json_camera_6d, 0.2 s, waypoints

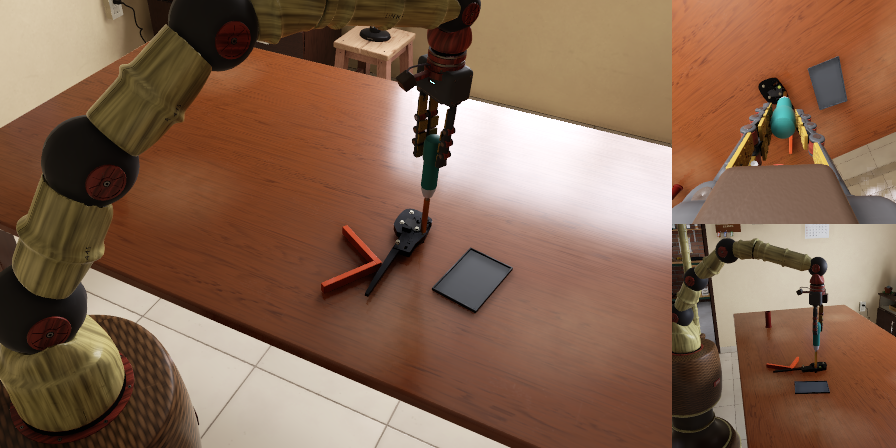R 181 -136 1204, -2 75 66, 54 56 -63, 36. Base. Camera 901, 0 -76 -65
{"arm": {"position": [0.181, -0.136, 1.204], "rotation": [0.844, -0.340, 0.415, 0.536, 0.562, -0.630], "gripper": 0.036}, "base": [0.000, 0.000, 0.000]}

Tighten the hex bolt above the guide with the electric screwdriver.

{"arm": {"position": [0.180, -0.131, 1.207], "rotation": [0.844, -0.341, 0.414, 0.536, 0.565, -0.627], "gripper": 0.021}, "base": [0.000, 0.000, 0.000]}
